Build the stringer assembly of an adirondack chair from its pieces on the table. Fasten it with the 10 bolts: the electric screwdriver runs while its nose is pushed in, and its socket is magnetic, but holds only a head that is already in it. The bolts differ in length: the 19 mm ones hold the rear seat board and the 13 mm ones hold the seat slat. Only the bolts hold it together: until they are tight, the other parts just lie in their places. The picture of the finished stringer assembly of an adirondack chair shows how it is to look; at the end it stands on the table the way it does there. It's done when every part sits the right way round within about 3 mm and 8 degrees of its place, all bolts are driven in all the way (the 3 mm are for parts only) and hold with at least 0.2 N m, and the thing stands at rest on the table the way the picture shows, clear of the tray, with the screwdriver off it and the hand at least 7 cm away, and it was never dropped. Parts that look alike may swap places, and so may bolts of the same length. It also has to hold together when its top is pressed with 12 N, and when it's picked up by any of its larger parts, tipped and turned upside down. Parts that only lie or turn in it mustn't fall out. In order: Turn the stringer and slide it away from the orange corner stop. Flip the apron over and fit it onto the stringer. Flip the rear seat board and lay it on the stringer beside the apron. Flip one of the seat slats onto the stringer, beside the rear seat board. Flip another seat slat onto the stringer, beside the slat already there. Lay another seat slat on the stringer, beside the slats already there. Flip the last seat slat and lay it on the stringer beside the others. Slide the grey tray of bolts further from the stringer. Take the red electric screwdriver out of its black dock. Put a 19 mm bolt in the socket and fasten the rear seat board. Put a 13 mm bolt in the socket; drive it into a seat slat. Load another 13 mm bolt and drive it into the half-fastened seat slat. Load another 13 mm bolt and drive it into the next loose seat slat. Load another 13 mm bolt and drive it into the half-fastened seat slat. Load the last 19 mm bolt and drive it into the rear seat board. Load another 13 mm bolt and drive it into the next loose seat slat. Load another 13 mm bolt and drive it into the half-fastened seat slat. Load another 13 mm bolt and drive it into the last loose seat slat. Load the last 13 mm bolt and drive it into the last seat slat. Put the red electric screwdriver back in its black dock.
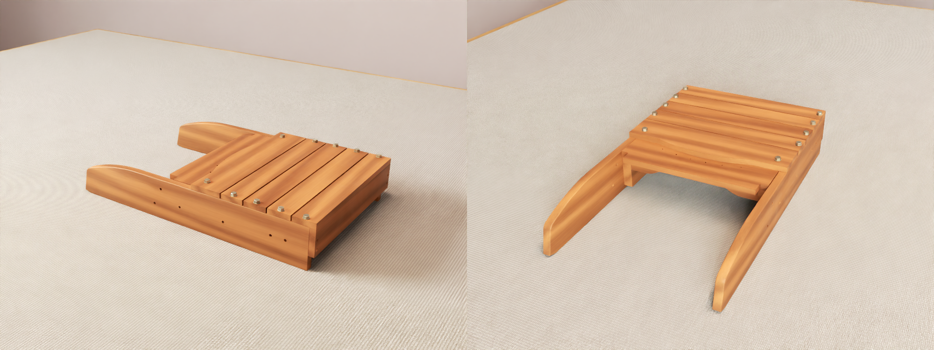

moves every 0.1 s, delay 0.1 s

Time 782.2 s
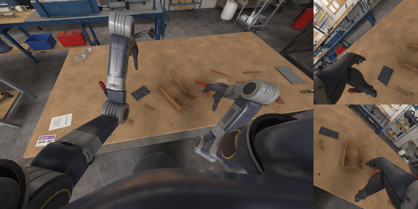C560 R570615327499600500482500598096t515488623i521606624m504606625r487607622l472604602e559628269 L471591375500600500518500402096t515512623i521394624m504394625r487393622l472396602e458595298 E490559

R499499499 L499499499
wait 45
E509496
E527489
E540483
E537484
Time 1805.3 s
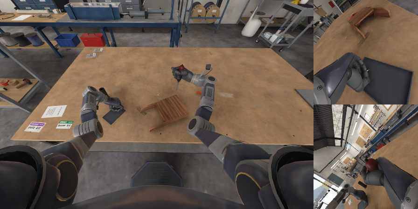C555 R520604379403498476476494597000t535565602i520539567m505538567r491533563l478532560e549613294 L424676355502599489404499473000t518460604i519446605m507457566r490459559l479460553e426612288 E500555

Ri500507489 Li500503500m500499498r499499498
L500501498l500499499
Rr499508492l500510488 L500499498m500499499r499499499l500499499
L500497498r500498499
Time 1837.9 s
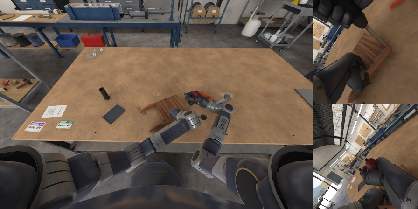C555 R538618340403500476476495597000t534565602i520539566m505538567r490533562l478532560e553631263 L530660331483599498516500401001t518465607i519441608m506456574r490460566l478461560e475624266 E500555

hold
R498503499r499509493
hold
R498503499
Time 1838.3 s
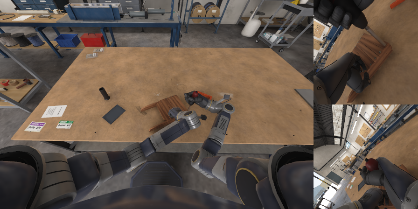C555 R537619340403501476476495597000t534565602i520539566m505538567r490533562l478532560e553631263 L529660331483599498516500401001t518465607i519441608m506456574r490460566l478461560e475624266 E500555

hold
R498503499t499502499
Rr499508492
R497503499
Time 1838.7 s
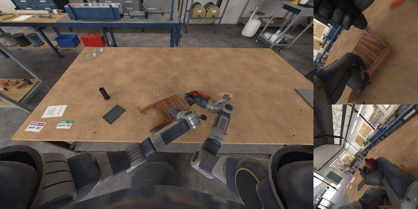C555 R537619340403501476476495597000t534565602i520539566m505538567r490533563l478532560e553631262 L529660331483599498516500401001t518465607i519441608m506456574r490460566l478461560e475624266 E500555

hold
R497503499m501507491
R497503499
R497503499
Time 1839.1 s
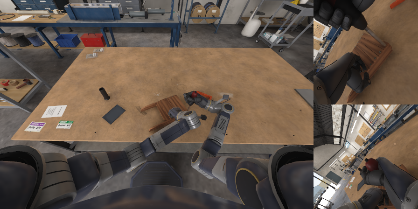C555 R536619340403502476476495597000t534565602i520539566m506538567r491533562l478532560e553631262 L529660331483599498516500401001t518465607i519441608m506456574r490460566l478461560e475624266 E500555

R496503499
hold
Rm500506491
Rr500509493
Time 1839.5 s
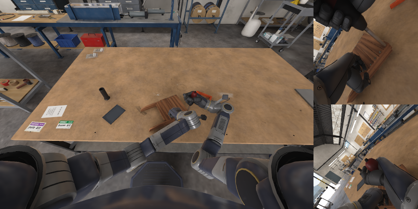C555 R536619340403503477476495597000t534565602i520539566m506538567r491533562l478532560e552631262 L529660331483599498516500401001t518465607i519441608m506456574r490460566l478461560e475624266 E500555

Rm499506491
R497503498l500510488
hold
hold
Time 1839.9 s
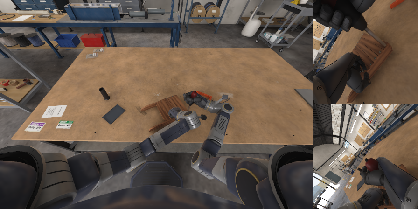C555 R536620340403503477476495597000t534565602i520539566m505538567r491533563l478532560e552631262 L529660331483599498516500401001t518465607i519441608m506456574r490460566l478461560e475624266 E500555

R497503499t500502499r499508492
hold
hold
Rr498508493l499510489
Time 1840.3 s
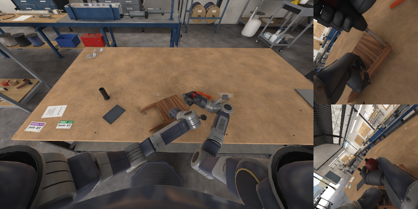C555 R536620340403503477476495597000t535565602i520539566m505538567r491533562l478531559e552631262 L529660331483599498516500401001t518465607i519441608m506456574r490460566l478461560e475624266 E500555

hold
hold
R497503499r499509493
hold
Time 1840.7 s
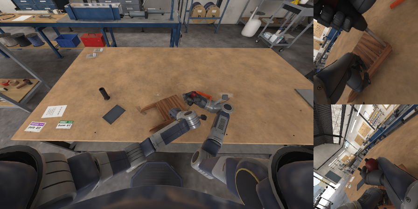C555 R536620340403503476476495597000t535565602i520539566m505538566r490533562l478531559e552631262 L529660331483599498516500401001t518465607i519441608m506456574r490460566l478461560e475624266 E500555

Rt499502498
hold
hold
hold
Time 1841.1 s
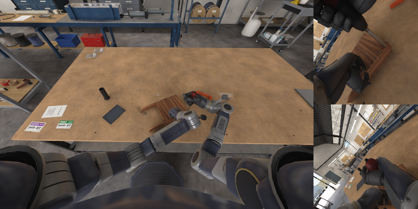C555 R536620340403503477476495597000t535565601i520539566m505538566r491533562l478531559e552631262 L529660331483599498516500401001t518465607i519441608m506456574r490460566l478461560e475624266 E500555

Re506501495
R498502498 L498498500
R500501499m500507492 L495496500
R501500500 L490492499
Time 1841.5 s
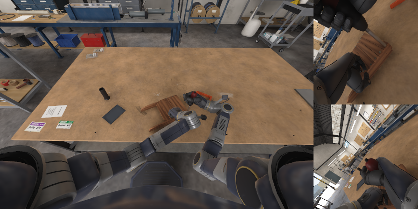C555 R536620340403503477476495597000t535566601i520539566m505538566r491533562l478531560e554631261 L529660331483599498516500401001t518465607i519441608m506456574r490460566l478461560e475624266 E500555

R504498500499500504500 L484487499
R507497502499500506500t499502500 L479483500
R511497504497499509500 L473481500501500500500
R515497505496499510500 L468480499502501500500
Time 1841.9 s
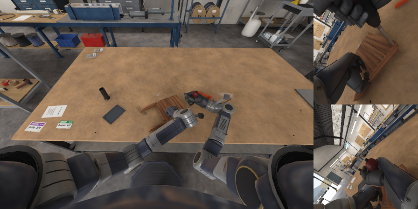C555 R538619341403499476476496597000t535565601i520539566m505538567r491533563l478532560e555631262 L523654331484599498516500401001t518465607i519441608m506456574r490460566l478461560e472626265 E500555

R516497506496500511500i500507491 L463480500503502499500
R516498507496500512500 L459480501504502498500
R517499507496500511500t499502498 L457481500505502498500
R517500507496500511500m500506491 L457481501505502499500
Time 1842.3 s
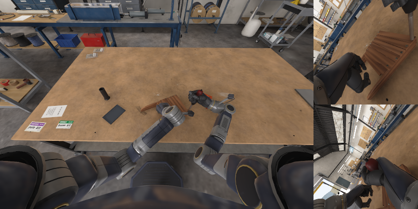C555 R545616344405482476476499597000t535565603i520540567m505538567r491533563l478532560e556629267 L508646331486599502513504401001t518465607i519441608m506456574r490460566l478461560e462630260 E500555

R515500506496500510500 L457481501505502499500
R512501505497500508500 L457481501505503498500
R508501503498500505500 L457481500505503498500
R504500500i501507490 L456480500505502498500
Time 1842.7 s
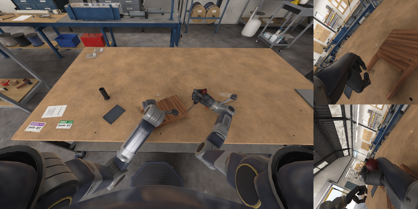C555 R551615347408467478476502597000t534565602i520540567m506538567r491533563l478532560e558628270 L489637332489599511510512401001t518465607i519441608m506456574r490460566l478461560e453633251 E500555

R501497499501500501500 L457480501505502498500
R498494498501500499500 L457481501505502498500
R494488497502500496500 L457481500505502498500
R488484494504500492500 L456480499505502498500
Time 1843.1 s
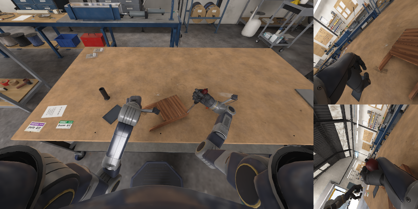C555 R552615347409465478476502597000t534565602i520540566m505538567r491533563l478532560e559628271 L470629332493598518507519402001t518465607i519441608m506456574r490460566l478461560e449633243 E500555

R481483490506500488500 L456480500506502498500
R477483489507500485500 L456481500506502499500
R476483489507500484500l500510489 L456481500505502499500
R479485490506500486500 L458481501505502498500
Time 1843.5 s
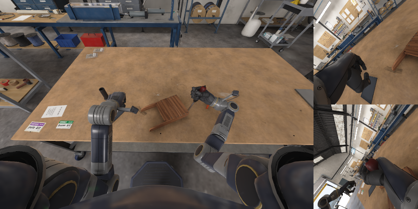C555 R545608343405482476476498597000t534565602i520540566m505538567r491533563l478532560e556629267 L451620333496596526504526404001t518465607i519441608m506456574r490460566l478461560e449633240 E500555

R484489492504500490500 L462483501504502498500
R490493495503500494500 L469486500504502499500
R496496497502500497500i502507490 L479490499503502499500
L488494499
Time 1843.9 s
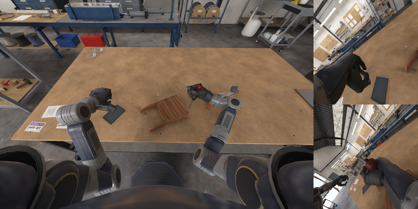C555 R538605340403499476476495597000t534565602i520540566m505538567r491533563l478532560e555630264 L435613333499595533502533405001t518465607i519441608m506456574r490460566l478461560e450633247 E500555

hold
hold
L500500499
Ri501507490m500506490
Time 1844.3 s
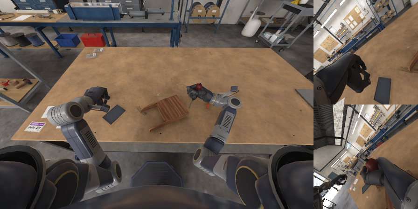C555 R538604340403499476476495597000t535565602i521539566m506538566r491533563l478532560e555630264 L432611333500594534501534406001t518465607i519441608m506456574r490460566l478461560e450633249 E500555

hold
hold
Ri500507490
Rl499510489
hold
Rr500508492
hold
hold
hold
Rm499506491r499508492l499510488
hold
hold
hold
Ri501507490
Rm500506491
hold
hold
hold
hold
Rl500510488
hold
Rr499508493
Rm500507491
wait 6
Rr498508493
hold
hold
hold
Rm501507492
Rr499509493
Rt500502499
Rl499510489
hold
Rm500506491r499508493
hold
Rr500508492
Rm499506491
hold
hold
Rl500510488
hold
hold
Rt499502498
hold
Ri502507490r499508493
Rm500506491
hold
Rt499502499i501507490
hold
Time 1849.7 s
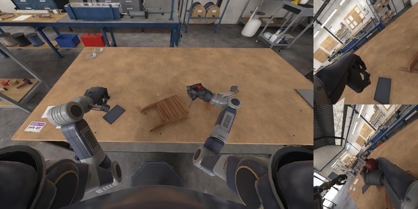C555 R538604340403499476476495597000t534565603i520540566m505538567r490533562l478532560e555630264 L432611333500594534501534406001t518465607i519441608m506456574r490460566l478461560e450633249 E500555

hold
hold
hold
Ri500507490
Rt499502500
Rr498508492
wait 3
Rt499502498
hold
hold
Rr499509493
hold
Ri501507490r500509493
hold
Rt500502498l499510489
hold
hold
Rr499508492
hold
Rm501506490
Rt499502499l499510488
hold
hold
Rm500506491
hold
R497498499t499502500
R492496500l500510488
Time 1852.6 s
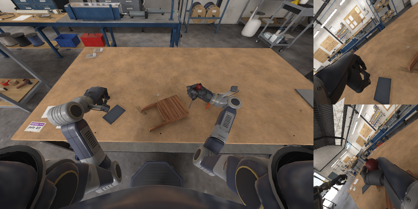C555 R538604340403499476476495597000t535566601i520540566m506538566r491533562l478532560e555630264 L432611333500594534501534406001t518465607i519441608m506456574r490460566l478461560e450633249 E500555

R485493501
R478490502m499506491
R472488502t499502498
R468486503
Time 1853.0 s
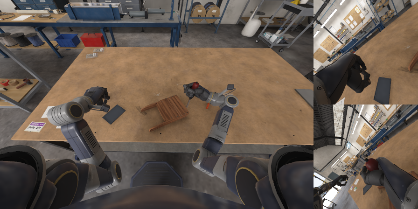C555 R531602341403500476476495597000t534565603i520540566m506538566r491533562l478532560e554630263 L432611333500594534501534406001t518465607i519441608m506456574r490460566l478461560e449633249 E500555

R468486503
R471487503
R477490502r498508493
R484493501
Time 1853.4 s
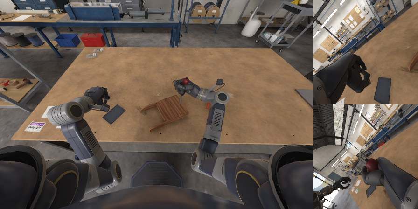C555 R518596343403500475475495597000t534565602i520540566m505538566r491533562l478532560e552631262 L432611333500594534501534406001t518465607i519441608m506456574r490460566l478461560e450633249 E500555

R492496500
R497497499
hold
hold
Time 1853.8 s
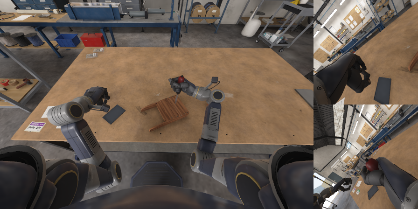C555 R513595343403499476476495597000t534565602i520540566m505538566r490533562l478532560e551631262 L432611333500594534501534406001t518465607i519441608m506456574r490460566l478461560e450633249 E500555

Rr499509493l499510489
Rm500507491
hold
Rt500502498r500508493
hold
hold
Rr499508492
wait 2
Rt499502499 B500501500
B500506500
R500499499l500510488 B501515500
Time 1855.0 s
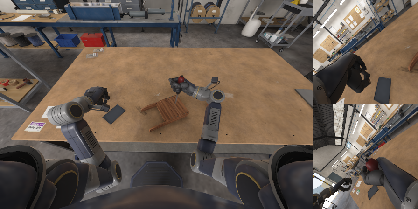C555 R513595343403499476476495597000t535566601i520540566m505538566r491533562l478532560e551631262 L432611333500594534501534406001t518465607i519441608m506456574r490460566l478461560e449633249 E500555

Rt499501500m501507491 B502524500
B502533501
B503541501
B503548501
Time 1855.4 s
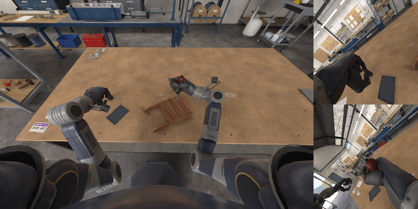C555 R509596347403499477477495597000t534565602i520540566m506538566r491533562l478532560e545632265 L428612338500594534499534406001t518465607i519441608m506456574r490460566l478461560e443634253 E500555

B503554500
Rm500507491 B504559500
B505562501
B504565501
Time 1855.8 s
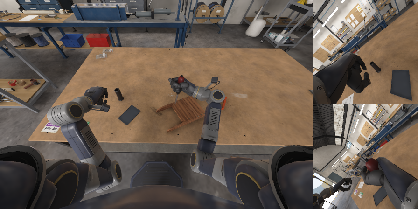C555 R514591346403499476476495597000t534565602i520540566m506538566r491533562l478532560e551628265 L433608337500594534500534406001t518465607i519441608m506456574r490460566l478461560e449630253 E500555

Rm499507492 B504567501
B504568501
Ri502507490 B505566501
Rt500502499 B504564501
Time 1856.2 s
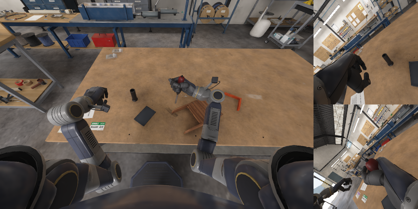C555 R507596344403499477477495597000t534565602i520540566m505538567r491533562l478532560e543632263 L425612335500594534500534406001t518465607i519441608m506456574r490460566l478461560e442634251 E500555

B504560501
Rm500506491 B504555500
Rt499502498 B503549500
Ri500507490 B502543501
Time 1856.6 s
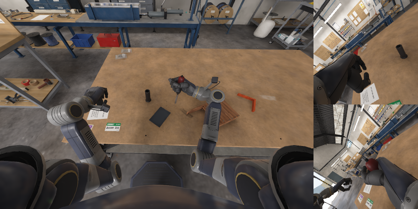C556 R509596343402500479479495598000t535565602i521539566m505538567r491533562l478532560e545632260 L428613336501594534498534406001t518465607i519441608m506456574r490460566l478461560e443634251 E500555

B502535501
B502526500
B501517500
B501509500
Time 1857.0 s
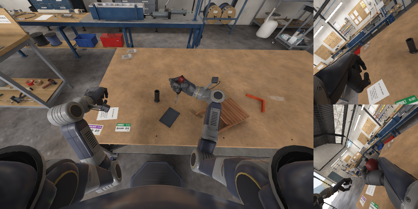C555 R510594342402500478478495597000t535565601i520540566m505538567r491533562l478532560e547630260 L428611334501594534499534406001t518465607i519441608m506456574r490460566l478461560e445633250 E500555

Rr499509493l499510489
hold
hold
hold
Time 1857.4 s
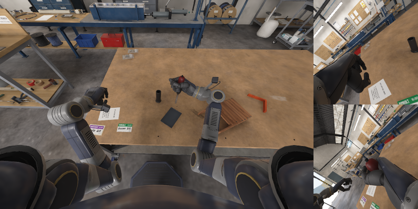C556 R518598341403499477477495597000t535565601i520540566m505538567r491533563l478532560e554634260 L436614332500594534500534406001t518465607i519441608m506456574r490460566l478461560e453636247 E500555

hold
hold
Rt499502500
hold
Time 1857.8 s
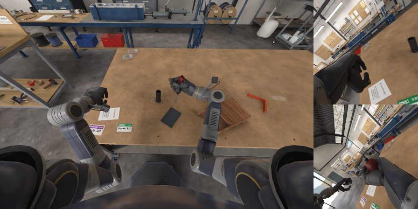C556 R517598341403499477477495597000t535565601i520540566m505538567r491533563l478532560e554634260 L435614332500594534500534406001t518465607i519441608m506456574r490460566l478461560e452636247 E500555

hold
hold
hold
Rt499502498l500510488
hold
Rr498508492
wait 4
Rr499508492
Ri501507491
hold
Rr500508493
hold
Rt500502498
hold
hold
hold
Rl499510488
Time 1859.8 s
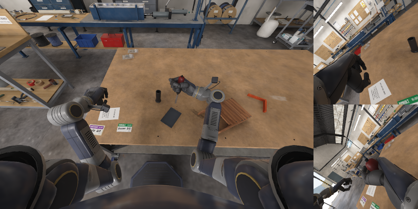C556 R517598341403499477477495597000t535566601i520540566m505538566r491533562l478532560e554634260 L435614332500594534500534406001t518465607i519441608m506456574r490460566l478461560e452636247 E500555

Rt499502499m500506490
hold
R498499502
R494499507500501499500t499502500r499508493
R488499514500503499500
R483499522500504500500i501507490m500506491
R479499528500504500500
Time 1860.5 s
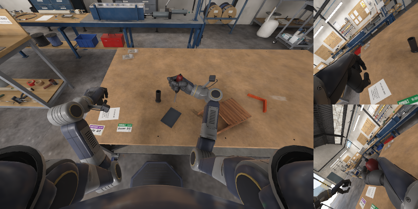C556 R514598345402500478479495598000t535565602i520540566m505538566r491533562l478532560e553633262 L435614332500594534500534406001t518465607i519441608m506456574r490460566l478461560e452636247 E500555

R477499532500505499500
R475499533501506499500
R474499534501506499500t499502498
R475499533500506500500
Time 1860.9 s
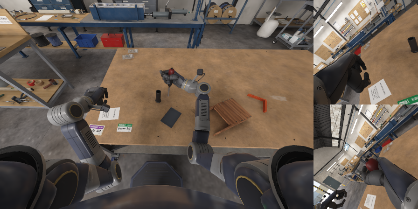C556 R504598359401499485485495599000t535565603i520540566m505538566r491533562l478532560e551630269 L435614332500594534500534406001t518465607i519441608m506456574r490460566l478461560e452636247 E500555

R476499533500507500500
R479502529500506499500
R483506523500505499500
R489508514
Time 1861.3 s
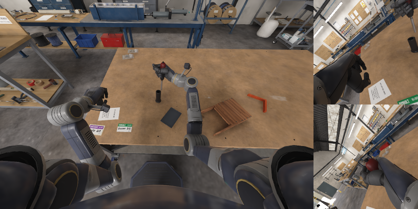C556 R494598373400499492492495600000t534565602i520540566m505538566r491533562l478532560e547626277 L435614332500594534500534406001t518465607i519441608m506456574r490460566l478461560e452636247 E500555

R494507507500502499500r498508493
R499505502
hold
hold
